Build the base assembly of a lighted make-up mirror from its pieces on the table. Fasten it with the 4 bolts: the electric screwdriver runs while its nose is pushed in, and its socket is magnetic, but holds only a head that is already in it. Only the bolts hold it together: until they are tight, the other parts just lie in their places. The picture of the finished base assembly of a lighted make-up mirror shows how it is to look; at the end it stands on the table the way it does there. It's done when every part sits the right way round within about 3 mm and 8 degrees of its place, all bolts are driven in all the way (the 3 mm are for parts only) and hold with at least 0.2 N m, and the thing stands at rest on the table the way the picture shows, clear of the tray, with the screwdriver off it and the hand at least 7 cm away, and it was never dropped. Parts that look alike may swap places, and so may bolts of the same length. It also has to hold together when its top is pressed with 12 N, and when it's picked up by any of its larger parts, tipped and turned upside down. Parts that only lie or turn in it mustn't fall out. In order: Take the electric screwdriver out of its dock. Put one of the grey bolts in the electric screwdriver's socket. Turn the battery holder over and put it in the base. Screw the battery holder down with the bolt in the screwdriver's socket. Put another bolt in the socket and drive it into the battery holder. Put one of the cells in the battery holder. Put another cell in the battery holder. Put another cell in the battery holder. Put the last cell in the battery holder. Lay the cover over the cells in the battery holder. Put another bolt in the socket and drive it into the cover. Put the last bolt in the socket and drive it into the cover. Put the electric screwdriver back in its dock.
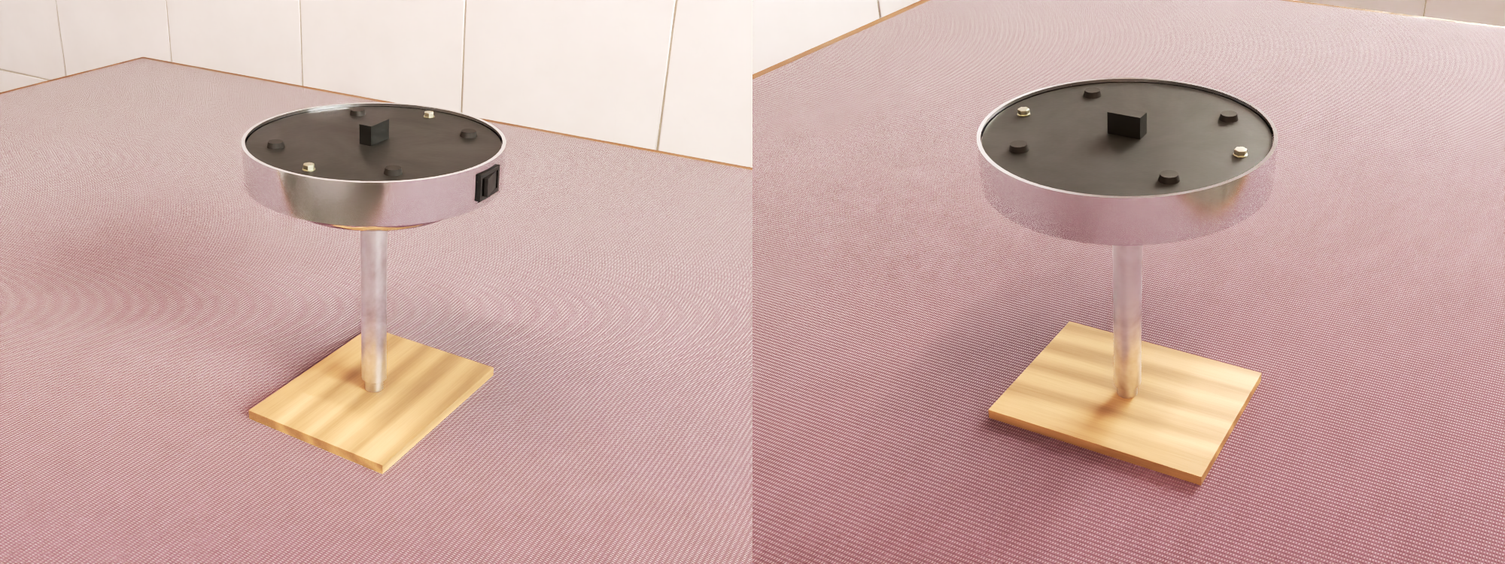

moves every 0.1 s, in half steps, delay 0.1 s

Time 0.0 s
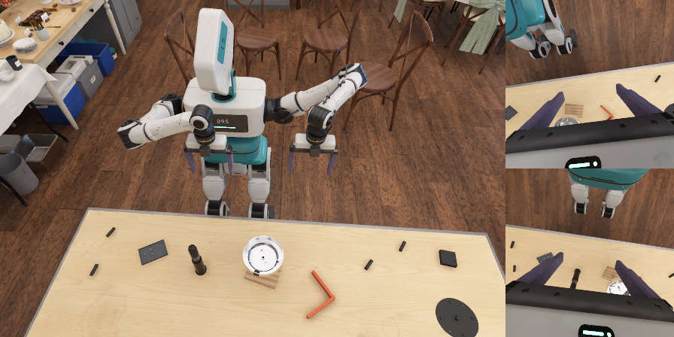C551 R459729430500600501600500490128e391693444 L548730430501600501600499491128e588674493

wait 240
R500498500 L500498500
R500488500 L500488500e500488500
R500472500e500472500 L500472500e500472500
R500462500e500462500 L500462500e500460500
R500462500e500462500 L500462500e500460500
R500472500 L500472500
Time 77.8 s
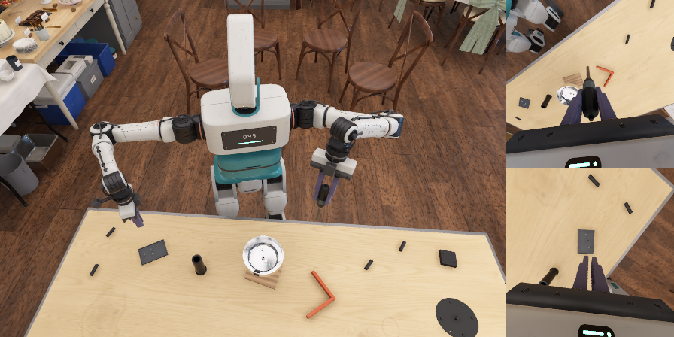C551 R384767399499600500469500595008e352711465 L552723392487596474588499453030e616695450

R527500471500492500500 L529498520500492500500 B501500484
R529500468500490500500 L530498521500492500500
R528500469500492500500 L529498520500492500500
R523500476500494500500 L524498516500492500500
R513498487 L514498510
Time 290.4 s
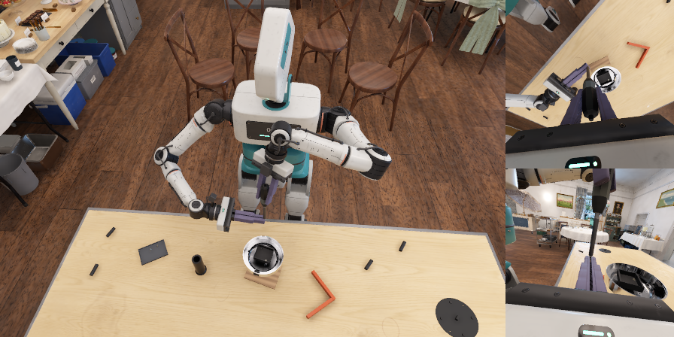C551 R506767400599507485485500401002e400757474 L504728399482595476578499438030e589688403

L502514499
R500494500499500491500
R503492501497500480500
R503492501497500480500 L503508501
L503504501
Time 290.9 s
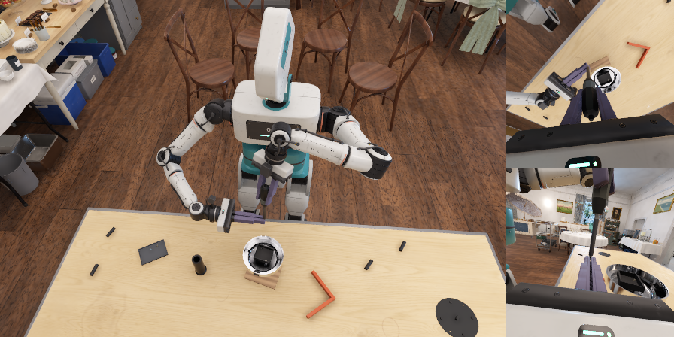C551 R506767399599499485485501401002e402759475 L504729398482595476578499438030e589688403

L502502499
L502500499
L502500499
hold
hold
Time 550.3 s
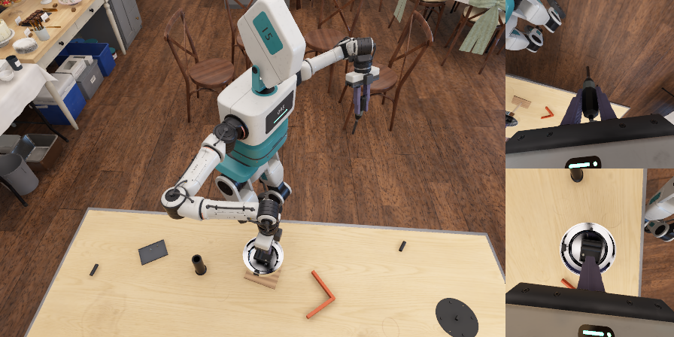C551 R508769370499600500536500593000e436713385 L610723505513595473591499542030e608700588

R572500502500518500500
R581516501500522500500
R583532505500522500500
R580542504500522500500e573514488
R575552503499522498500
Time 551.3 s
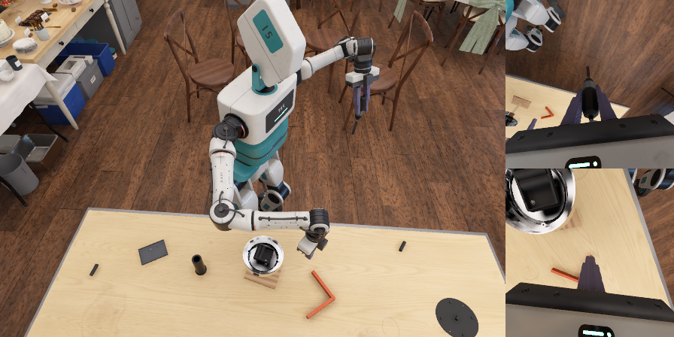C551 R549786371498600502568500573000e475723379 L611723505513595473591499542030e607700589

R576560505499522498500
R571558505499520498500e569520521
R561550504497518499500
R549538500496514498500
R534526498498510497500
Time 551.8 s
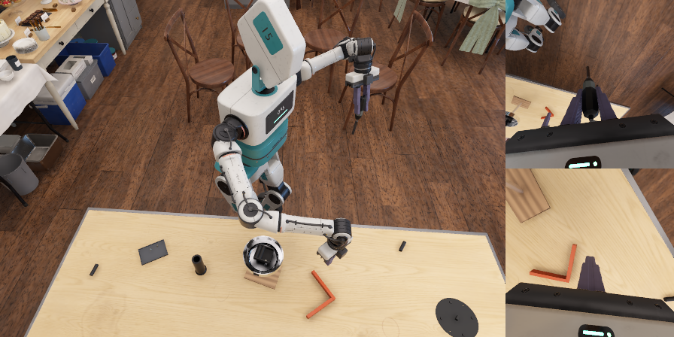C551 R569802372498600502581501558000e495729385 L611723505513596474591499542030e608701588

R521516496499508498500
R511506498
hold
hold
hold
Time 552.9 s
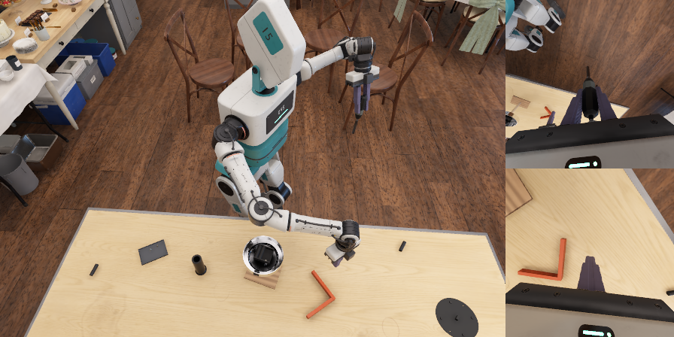C551 R578806372500600501583500555000e503731387 L611723507514595474590499544030e608701589

R559502534501488502500 L504502545500488500500 B545502552
R557502538500488500500 L499500548501488502500 B552503561
R542500533500490500500 L494498539501490502500 B554503565
R524498523498494501500 L493498523500494500500 B553503562
R507498507 L497498507 B546503555
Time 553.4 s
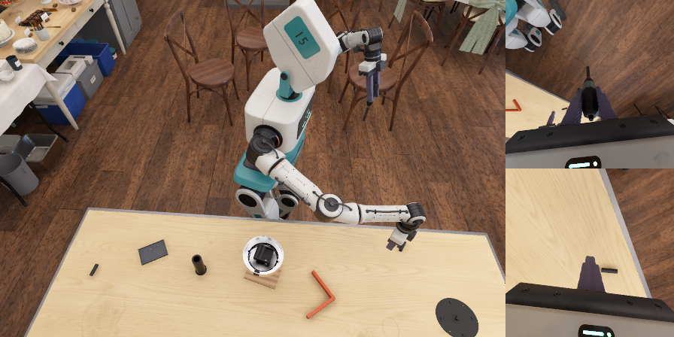C551 R639806392498600502562500578000e559731390 L630723530521595479572499569030e604702605

R487500487499502498500 L503498489500504500500 B536502543
R471500469501508497500 L507496474500508500500 B522501527
R460498452501512497500 L511496458500510500500 B508500510
R453498444502512499500e456498445 L513496452500512500500
R460498454502510499500 L509496461501510497500
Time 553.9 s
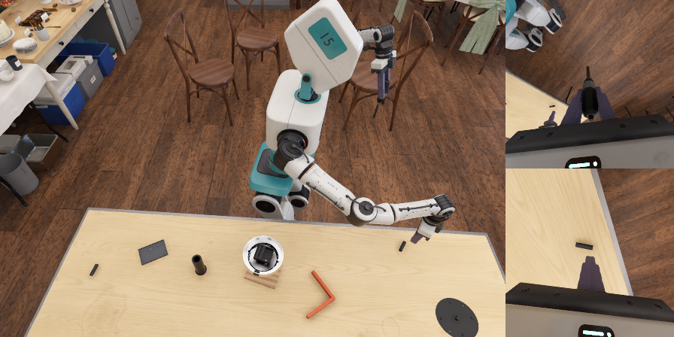C551 R658806394499600500558500581000e586731386 L642723532522596480568500573030e609702608

R477500474500506500500 L507498477499506498500
R492500491
L502500499
hold
R500500500
L502498499
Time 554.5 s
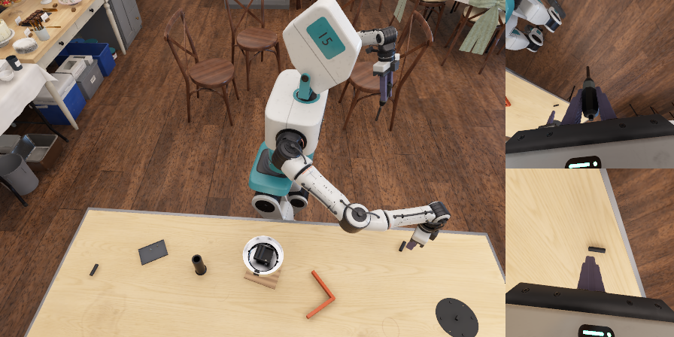C551 R653806389499600501561500579000e579731380 L643723527521595479571499570030e612701604

hold
L498498501
hold
hold
hold
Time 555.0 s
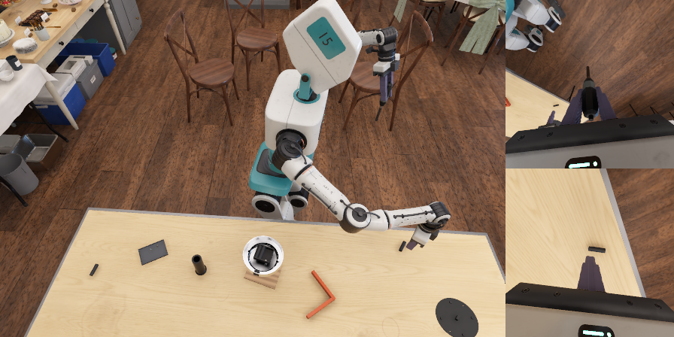C551 R653806389499600501561500579000e579731380 L643723527522595479571499570030e612701604

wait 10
R500502500
R501514502
R503528505
R504530507
R505524504
R503514501
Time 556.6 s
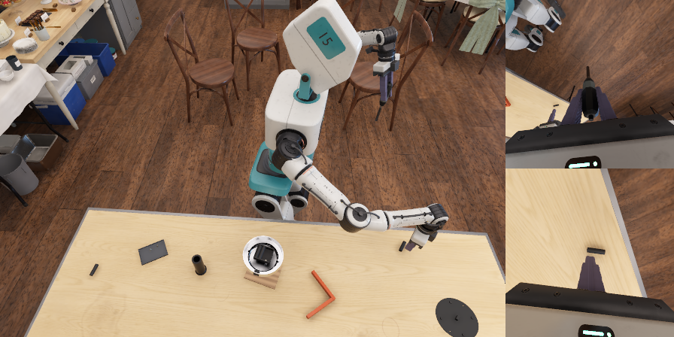C551 R654811390499600501561500579000e580733381 L643723527522595479571499570030e612701604

hold
hold
hold
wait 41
R500502507
R497510521
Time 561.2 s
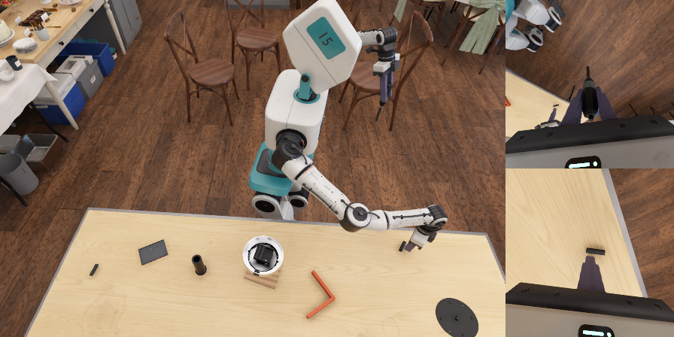C551 R654812390499600501561500579000e580734382 L643723527522595479571499570030e612701604

R495516526
R496518517
R499514506
R498508501
hold
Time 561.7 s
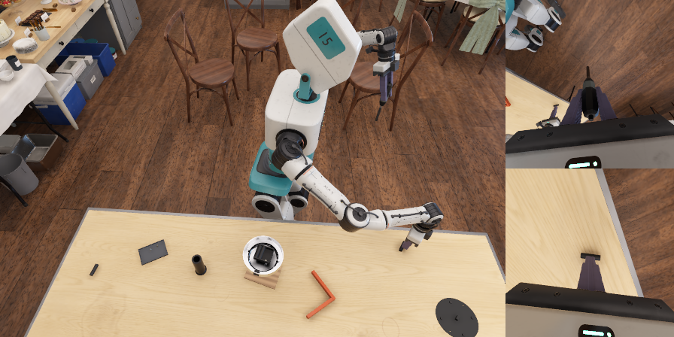C551 R654816394499600501561500579000e580736383 L643723527522595479571499570030e612701604

hold
hold
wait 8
R498506501
R493504507
R486504511
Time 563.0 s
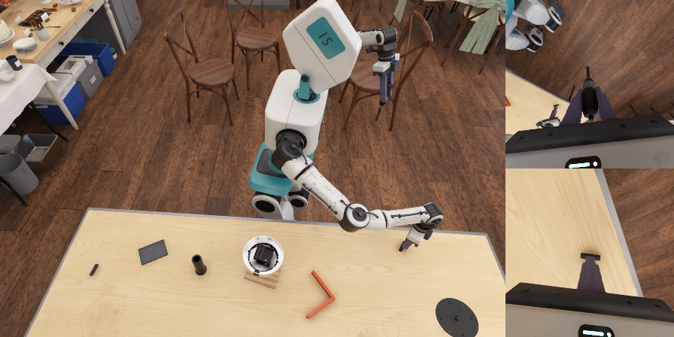C551 R654816394499600501561500579000e580736383 L643723527522595479571499570030e612701604

R485504514
R485504514
R485504514
R486502511
R491494508
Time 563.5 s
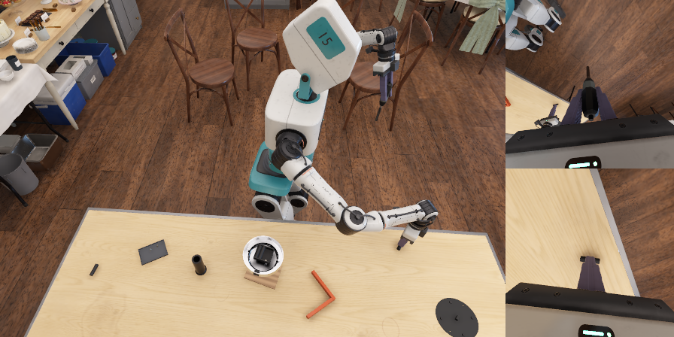C551 R650816397499600500561500579000e577736380 L643723527522595479571499570030e612701604

R498484501
R508484486
R514492473
R514496470
R511498476
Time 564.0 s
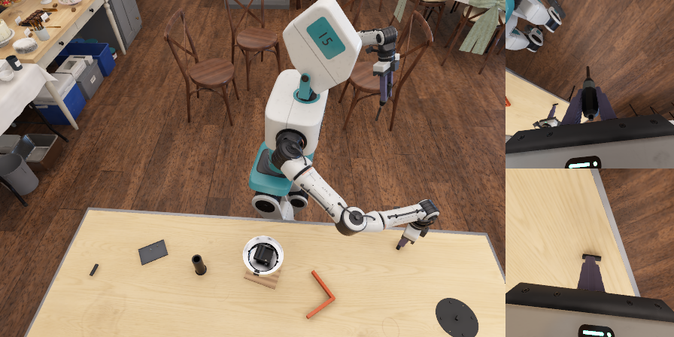C551 R650813395499600501561500579000e577735380 L643723527522595479571499570030e612701604

R506498487
hold
hold
hold
hold
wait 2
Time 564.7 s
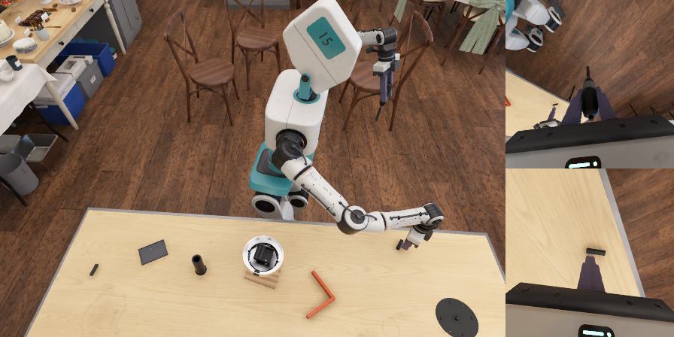C551 R652813392499600501561500579000e578735380 L643723527522595479571499570030e612701604

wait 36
R499502503
R500508514
R499514524
R499516522
R498514513
R491508508e497498495
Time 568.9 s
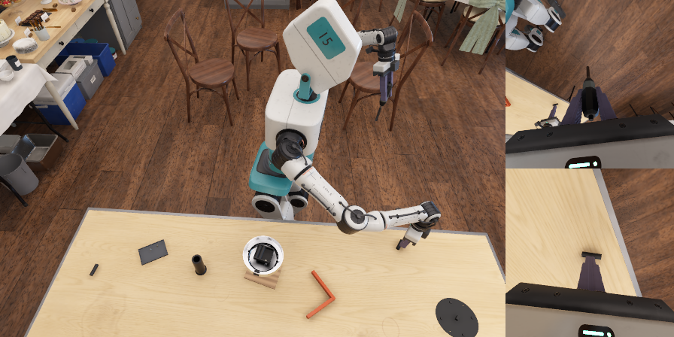C551 R652815396499600501561500579000e579736381 L643723527522595479571499570030e612701604

R484506512500498500500
R483504511
R483504511
R484504512
R482502513
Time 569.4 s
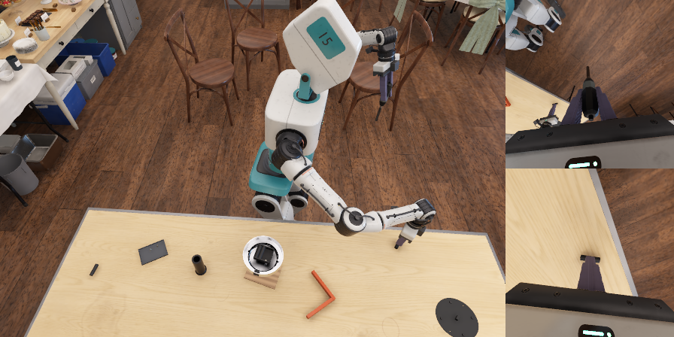C551 R648816398499600500560500580000e576736379 L643723527522595479571499570030e612701604

R483502515
R483500515
R489490509
R497480499
R507482484
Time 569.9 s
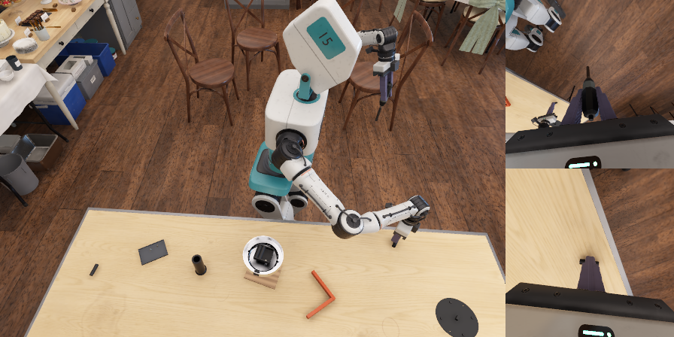C551 R644815402499600500560500580000e574736377 L643723527521595479571499570030e612701604

R513492471
R515496467
R513496471
R507498484
hold
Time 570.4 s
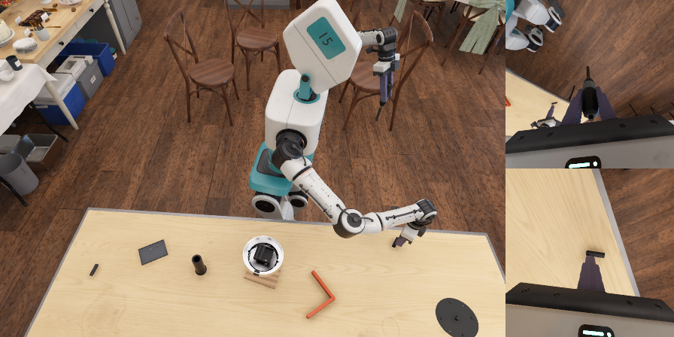C551 R647812395499600501560500580000e575735377 L643723527522595479571499570030e612701604

R500500500
hold
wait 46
R499500503
R497504514
R496508524500502500500
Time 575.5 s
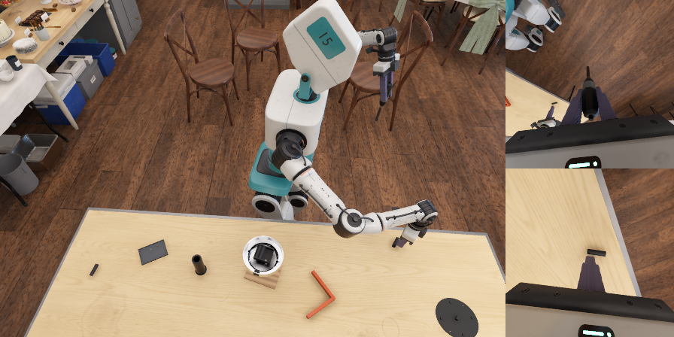C551 R647812395499600500561500580000e575735377 L643723527522595479571499570030e612701604

R496510524
R496510517
R497512511
R497512507
R496506505
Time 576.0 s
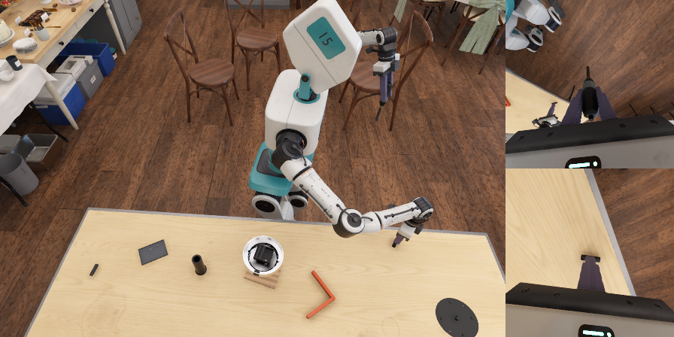C551 R646815400499600500561500579000e575736378 L643723527522595479571499570030e612701604

R493502504
R492500505
R492498505
R497488502
R501480497
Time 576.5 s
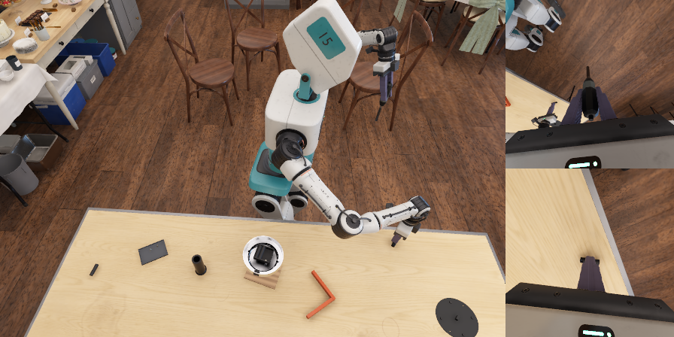C551 R645815401499600500561500579000e574737378 L643723527522595479571499570030e612701604

R505484485
R507494474
R509498473
R509498480
R505500490
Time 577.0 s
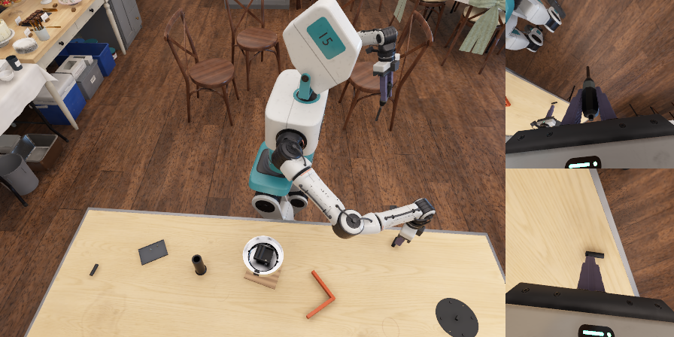C551 R646812396499600501561500579000e574736377 L643723527522595479571499570030e612701604

Re501492497
hold
hold
hold
hold
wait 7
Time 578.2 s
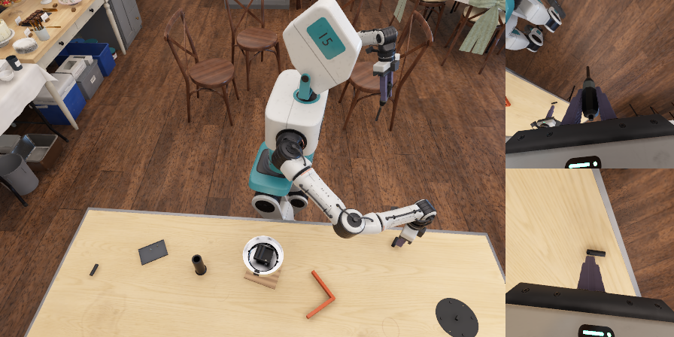C551 R647812396499600501561500579000e575734377 L643723527522595479571499570030e612701604

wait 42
R498500501
R500506512
R501512525
R502514522
R502512511
R496508505
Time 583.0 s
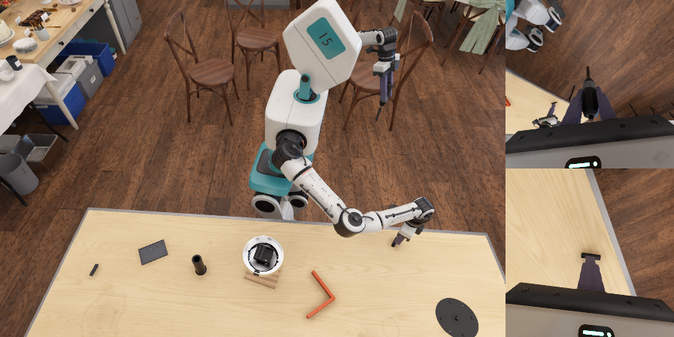C551 R647815400499600500561500579000e576736378 L643723527522595479571499570030e612701604

R490502506
R486500508
R485500510
R485500510
R485500510
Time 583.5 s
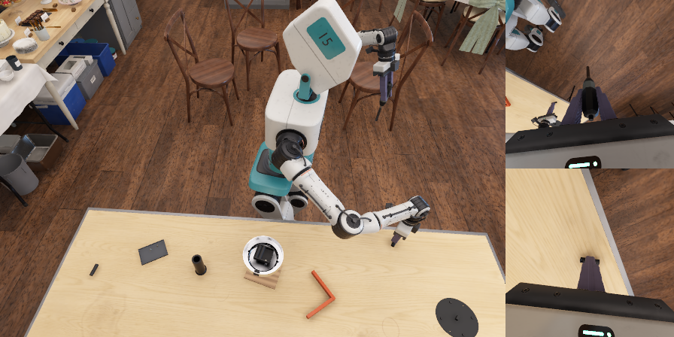C551 R644815402499600500561500579000e574737377 L643723527521595479571499570030e612701604

R486500511
R486498511
R491490508
R497482502500500500537
R508484486
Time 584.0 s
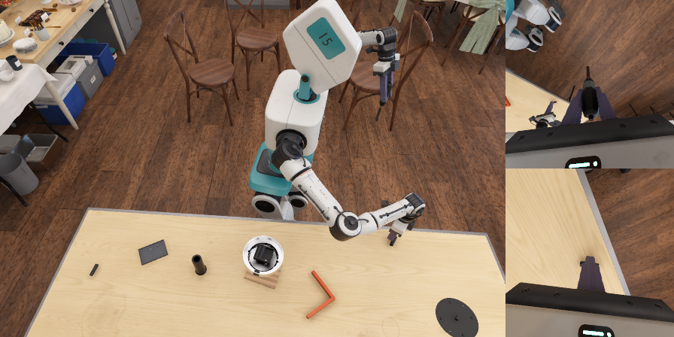C551 R641814404499600500561500579000e572737376 L643723527521595479571499570030e612701604

R514492470500500500540
R514496470501500502540
R513498475500500500535
R508498486
R503498493500500500500
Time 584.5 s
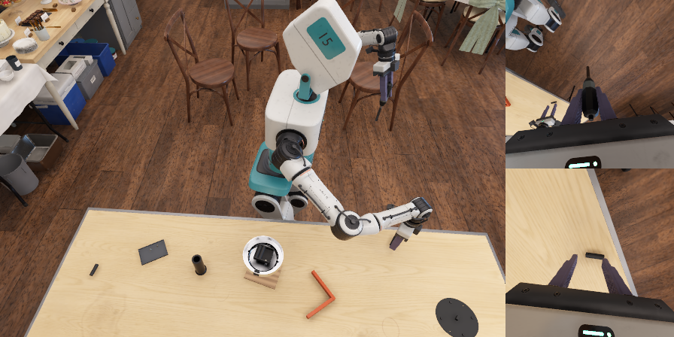C551 R644812398499600501561500579060e573735376 L643723527522595479571499570030e612701604

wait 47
R500500500500500500460
R500500500500500500460
R498500501500500500460
hold
R500500500
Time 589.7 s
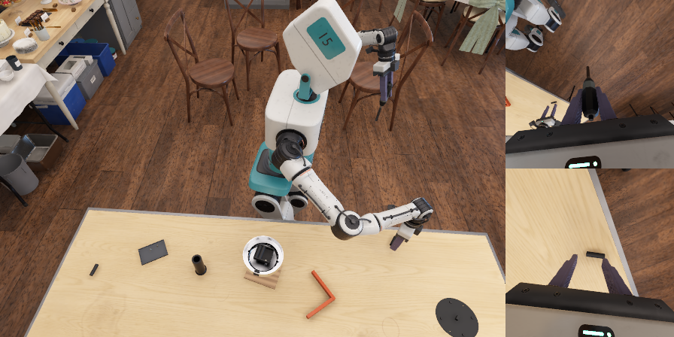C551 R644812398499600501561500579060e573735376 L643723527522595479571499570030e612701604

hold
hold
hold
R500500500500500500460
R500500500500500500474
hold
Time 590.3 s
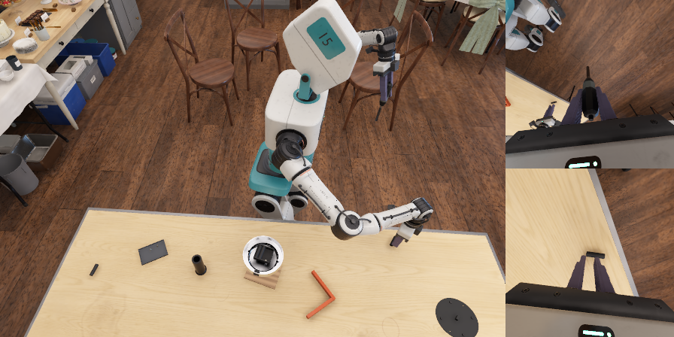C551 R644812398499600501561500579020e573735376 L643723527522595479571499570030e612701604

hold
hold
hold
hold
R502506511
R504514521
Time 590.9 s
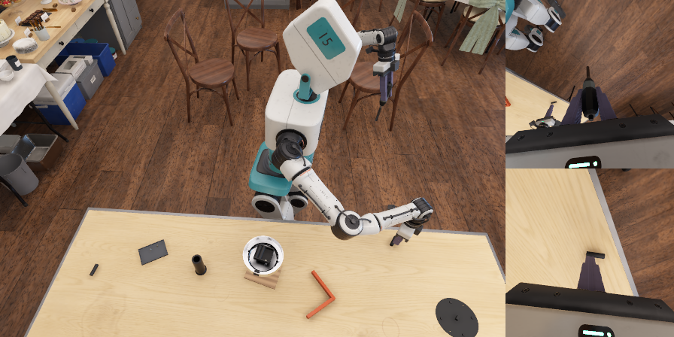C551 R644812398499600501561500579000e573735376 L643723527522595479571499570030e612701604

R504518518
R503516508
R494510506
R487504510
R485502514
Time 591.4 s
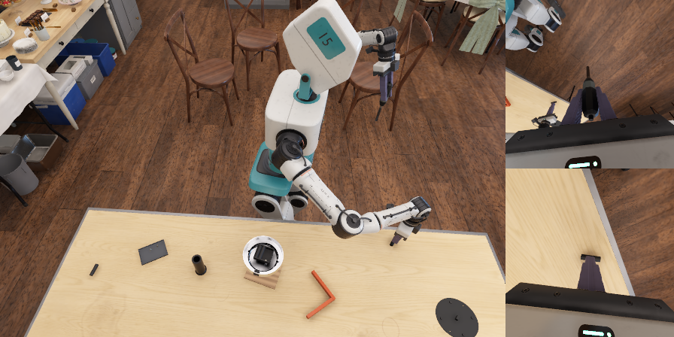C551 R645816401499600501561500579000e574737377 L643723527522595479571499570030e612701604

R483502515
R489494512
R496484505500498500537
R507482489e502484496
R512490474500500500540
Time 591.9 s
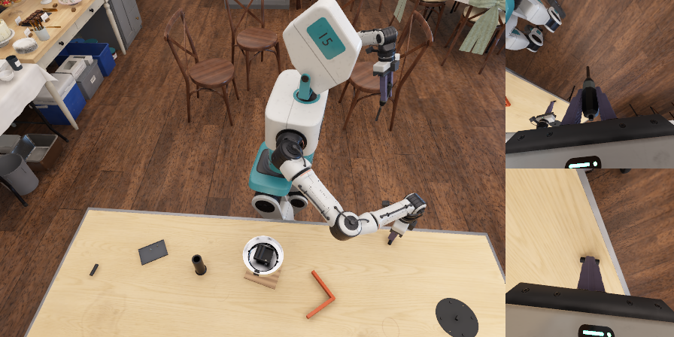C551 R642814404499600500561500579000e572737376 L643723527521595479571499570030e612701604

R513496471500500500540
R511498476500500500528
R508498486
hold
R502500499
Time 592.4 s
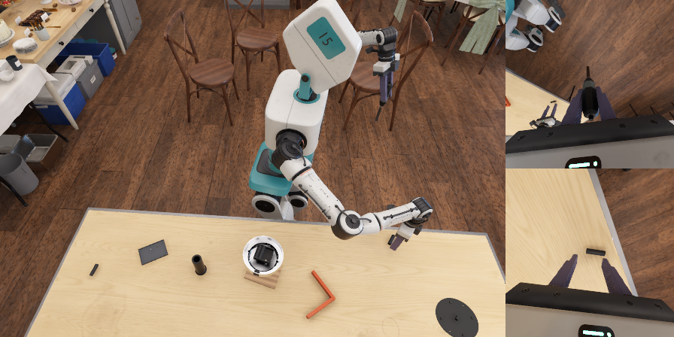C551 R644813398499600500561500579060e573735376 L643723527522595479571499570030e612701604

hold
hold
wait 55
R498502504498500497500
R494504513490500487500
R489506521485500479500
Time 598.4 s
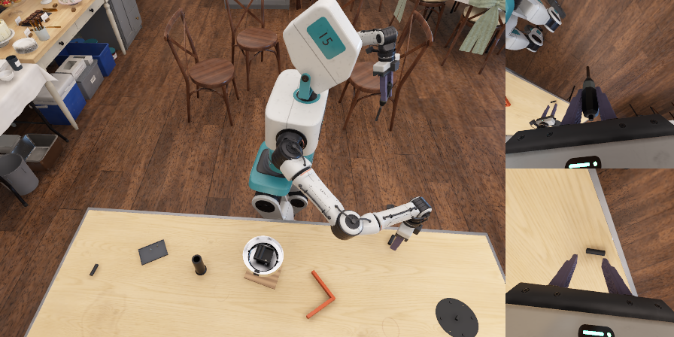C551 R644813398501600498561501579060e573735376 L643723527521595479571499570030e612701604

R487506525482500476500
R488504522485500479500
R493504516492500486500
R498510508496500493500
R501514502498500497500
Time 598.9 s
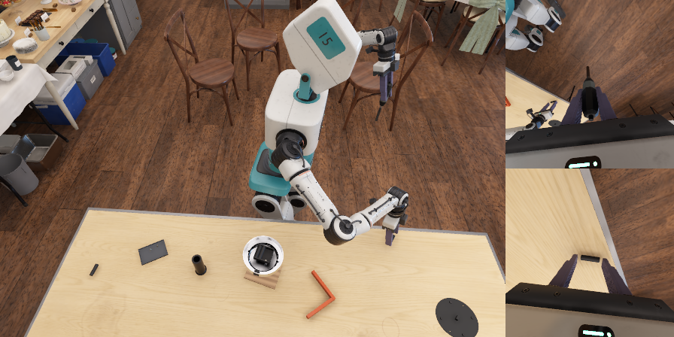C551 R642814404519597486561500579060e567737372 L643723527521595479571499570030e612701604

R501512502
R500506500
R500502500
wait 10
R500500500500500500497
hold
hold
